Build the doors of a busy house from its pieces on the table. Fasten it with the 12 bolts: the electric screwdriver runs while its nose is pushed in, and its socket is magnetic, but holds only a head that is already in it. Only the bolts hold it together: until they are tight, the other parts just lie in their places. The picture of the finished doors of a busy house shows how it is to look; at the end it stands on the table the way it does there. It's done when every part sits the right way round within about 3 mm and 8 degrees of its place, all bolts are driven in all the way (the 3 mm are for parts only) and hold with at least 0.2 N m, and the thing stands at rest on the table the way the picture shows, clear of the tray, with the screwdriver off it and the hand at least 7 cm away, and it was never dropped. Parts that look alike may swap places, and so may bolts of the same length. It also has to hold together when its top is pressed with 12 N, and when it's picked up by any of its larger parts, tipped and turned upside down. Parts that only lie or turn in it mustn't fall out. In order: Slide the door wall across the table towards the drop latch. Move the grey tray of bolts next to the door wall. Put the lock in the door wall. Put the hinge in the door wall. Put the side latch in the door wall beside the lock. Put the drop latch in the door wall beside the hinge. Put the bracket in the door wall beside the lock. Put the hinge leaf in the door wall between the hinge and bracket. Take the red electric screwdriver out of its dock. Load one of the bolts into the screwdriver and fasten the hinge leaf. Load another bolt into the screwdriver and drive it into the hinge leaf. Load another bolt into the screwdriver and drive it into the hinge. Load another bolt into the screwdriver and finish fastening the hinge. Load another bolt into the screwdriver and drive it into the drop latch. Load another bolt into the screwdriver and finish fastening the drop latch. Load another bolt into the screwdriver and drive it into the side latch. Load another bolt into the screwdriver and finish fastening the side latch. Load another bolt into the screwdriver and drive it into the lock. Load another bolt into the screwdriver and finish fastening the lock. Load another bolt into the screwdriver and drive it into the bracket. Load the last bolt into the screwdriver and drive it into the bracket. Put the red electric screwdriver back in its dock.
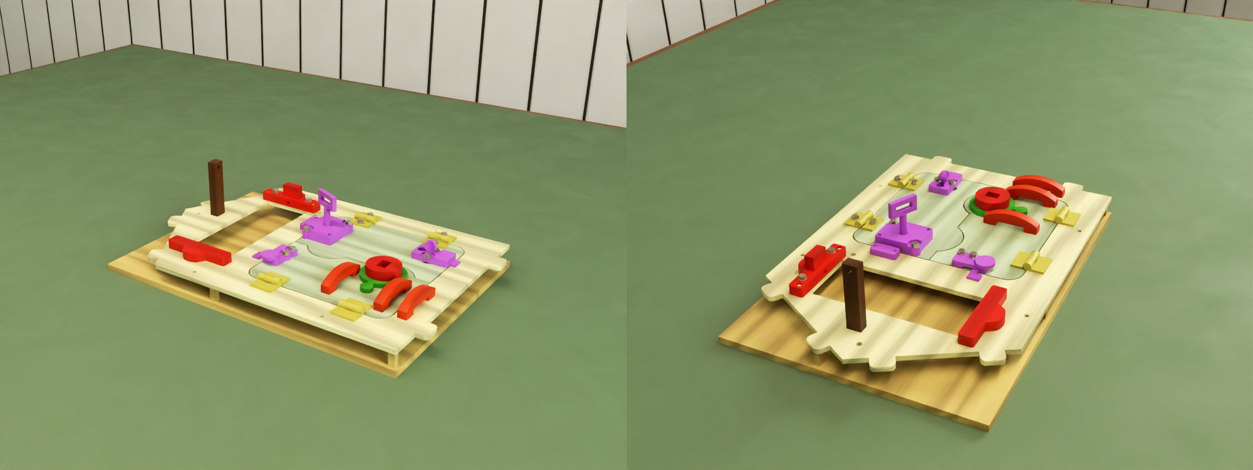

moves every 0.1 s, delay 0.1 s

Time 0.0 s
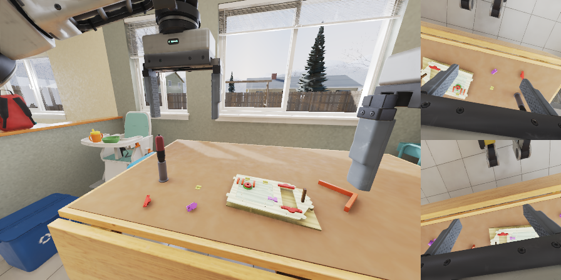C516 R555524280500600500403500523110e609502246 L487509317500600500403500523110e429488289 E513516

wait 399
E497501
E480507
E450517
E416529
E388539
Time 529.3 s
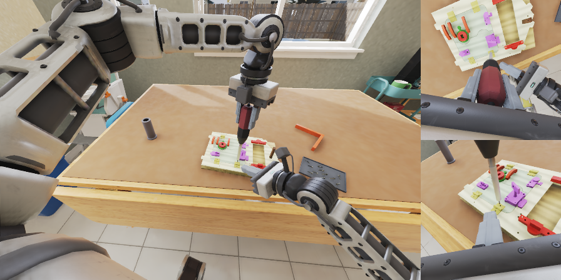C542 R528601324447548569579500561000e597590228 L526563336501600500571500430034e455507319 E520542

hold
hold
hold
hold
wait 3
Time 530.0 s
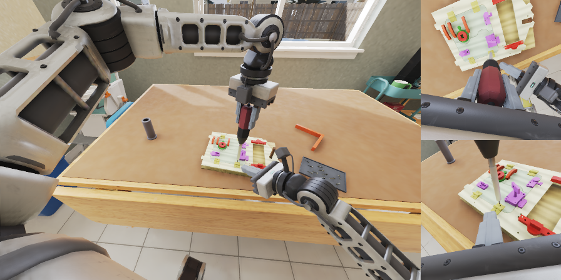C542 R528601324447548569579500561000e597590228 L526563336501600500571500430034e455507319 E520542

hold
hold
hold
hold
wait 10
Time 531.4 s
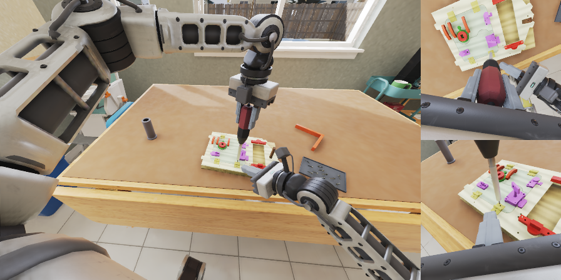C542 R528601324447548569579500561000e597590228 L526563336501600500571500430034e455507319 E520542

hold
hold
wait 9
R496503506
R490506513
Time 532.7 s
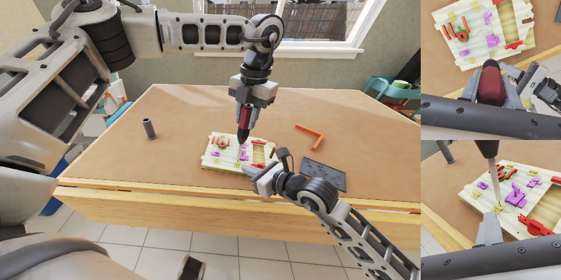C542 R528601325447548569579500561000e597590228 L526563336501600500571500430034e455507319 E520542

R488506516
R489506516
R492507511 L500500500
R496507506501500500500 L500501500
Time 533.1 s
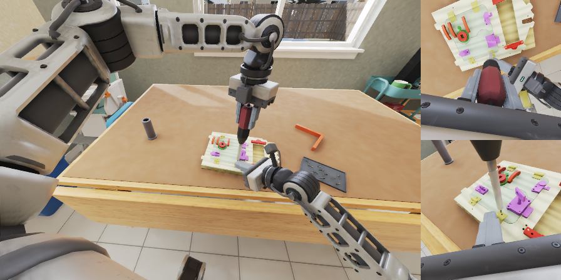C542 R523604331447549569579500561000e592592233 L526563336501600500571500430034e455507319 E520542

R499506502 L500502500
R499504500 L500502500
R500504499 L500502500
R500504499 L500502500
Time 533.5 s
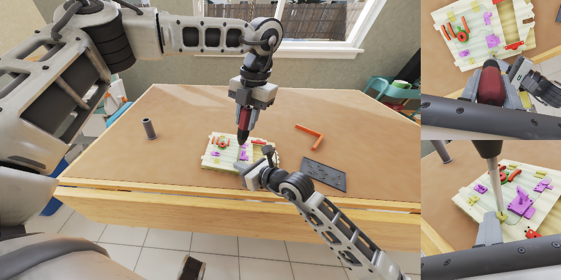C542 R522606332447548570579500561000e590593234 L526565336500600500571500430034e455508319 E520542

R500504499 L500502500
hold
L500501500
L500501500
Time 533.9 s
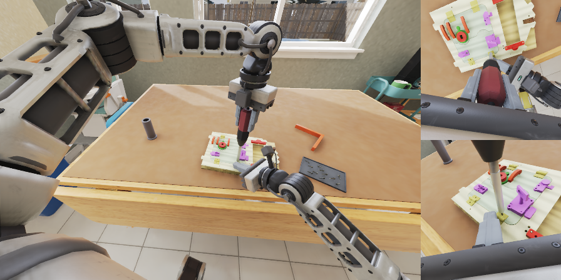C542 R522607332446547570579499561000e590593234 L526566336501600500571500430034e455509320 E520542

hold
L500499501
hold
L500499500
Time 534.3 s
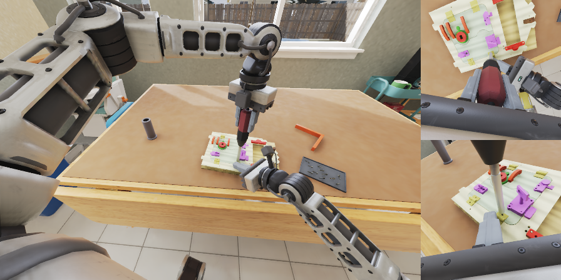C542 R522607332446547570579499561000e590593234 L526566336501600500571499430034e455509320 E520542

hold
hold
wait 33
L500500500
L501501501
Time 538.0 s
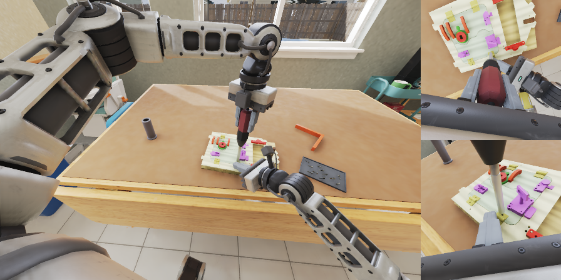C542 R522607332446547570579499561000e590593234 L526566336501600500571500430034e455509320 E520542

L501502501
L500502500
L500502500
L500503500
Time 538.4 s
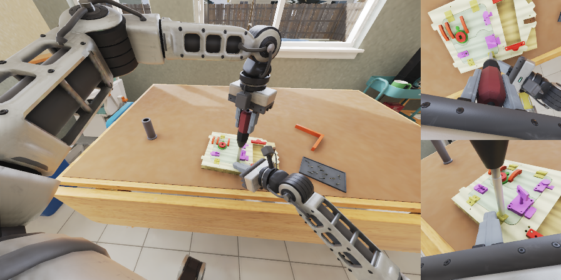C542 R522607332446547570579499561000e590593234 L526567336500600500571500430034e456510320 E520542

L500504500
L500504500
L500504500
L500505500
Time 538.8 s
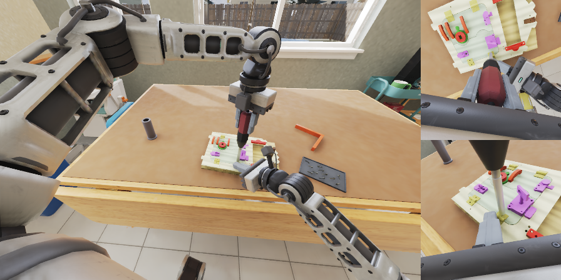C542 R522607332446547570579499561000e590593234 L526568336500600500571500430034e456510320 E520542

hold
hold
hold
hold
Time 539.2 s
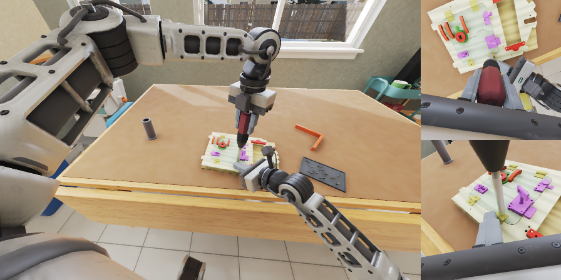C542 R522607332446547570579499561000e590593234 L526568336500600500571500430034e456510320 E520542

hold
hold
hold
hold
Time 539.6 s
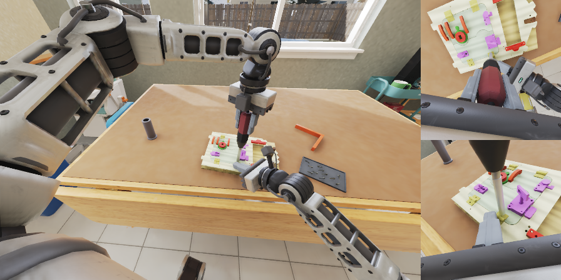C542 R522607332446547570579499561000e590593234 L526568336500600500571500430034e456510320 E520542

hold
hold
hold
hold
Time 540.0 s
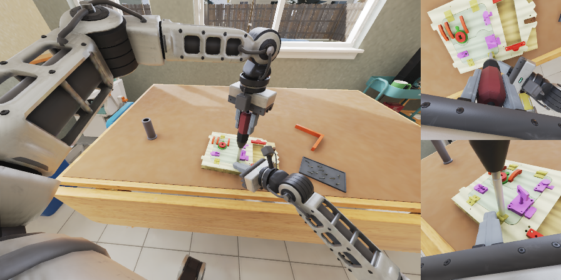C542 R522607332446547570579499561000e590593234 L526568336500600500571500430034e456510320 E520542

hold
hold
hold
hold
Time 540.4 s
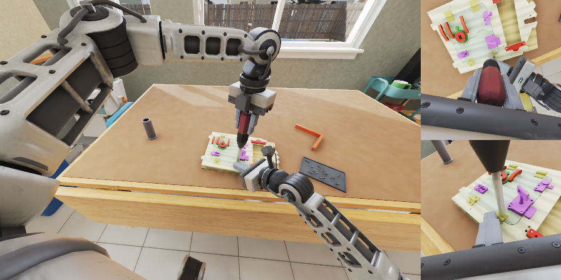C542 R522607332446547570579499561000e590593234 L526568336500600500571500430034e456510320 E520542

hold
hold
hold
hold
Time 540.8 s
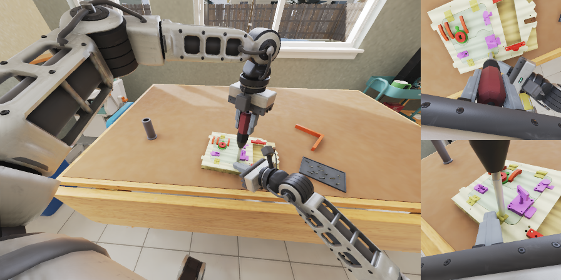C542 R522607332446547570579499561000e590593234 L526568336500600500571500430034e456510320 E520542

hold
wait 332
L500504501
hold
hold
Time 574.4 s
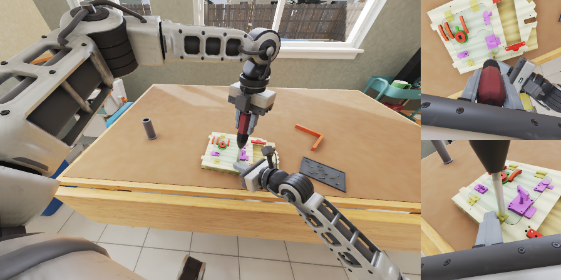C542 R522607332446547570579499561000e590593234 L526568336500600500571500430034e456510320 E520542

L500504500
hold
L500505500
hold
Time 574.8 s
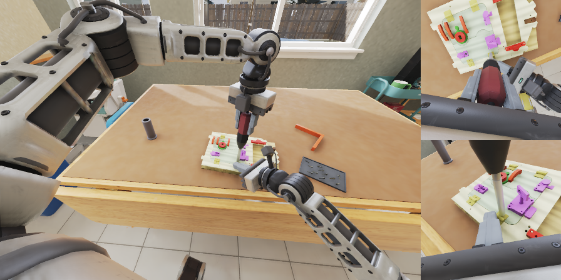C542 R522607332446547570579499561000e590593234 L526569336500600500571500430034e456510320 E520542

hold
hold
L500505501
hold
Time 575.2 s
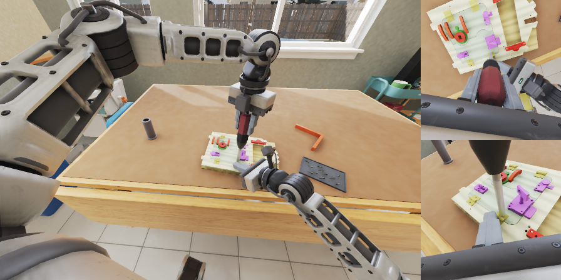C542 R522607332446547570579499561000e590593234 L526569336500600500571500430034e456510320 E520542

L500505500
hold
L500505500
hold
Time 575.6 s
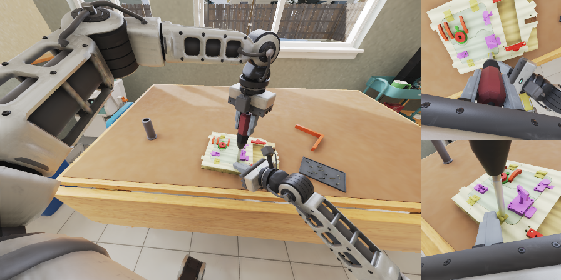C542 R522607332446547570579499561000e590593234 L526569336500600500571500430034e456510320 E520542

hold
L500506500
hold
hold
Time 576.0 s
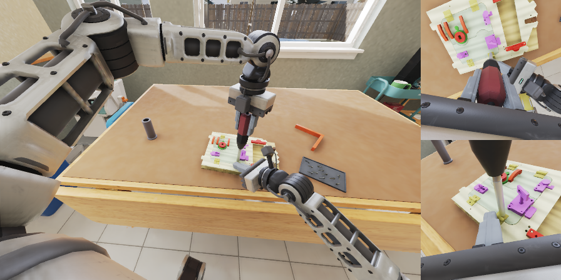C542 R522607332446547570579499561000e590593234 L526569336500600500571500430034e456510320 E520542

hold
L500506501
hold
hold
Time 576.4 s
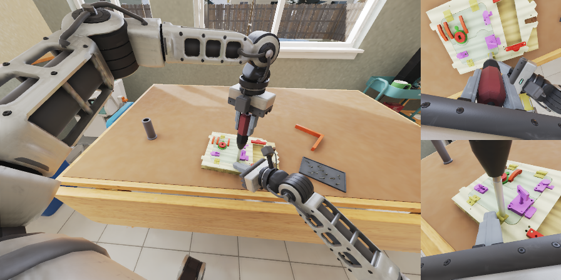C542 R522607332446547570579499561000e590593234 L526570336500600500571500430034e456511321 E520542

hold
L500506500
hold
hold
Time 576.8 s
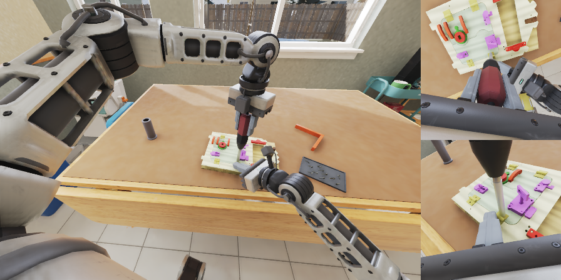C542 R522607332446547570579499561000e590593234 L526570336500600500571500430034e456511321 E520542

hold
hold
hold
hold
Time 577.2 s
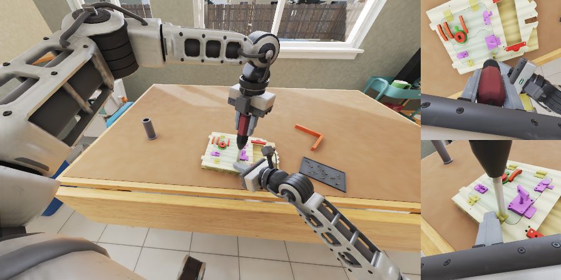C542 R522607332446547570579499561000e590593234 L526570336500600500571500430034e456511321 E520542

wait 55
L500504501
L500500500
L499495500
L500491500
L500485500
